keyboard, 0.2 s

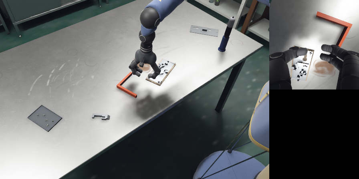R 53 933 906, -1 100 -2, -93 0 38, 38, tips 0 -31 158, 15 29 160, -15 29 160. Base. Camera 997, 0 76 65, 100 0 0

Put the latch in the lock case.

> a8 r3 s10 q11 j1
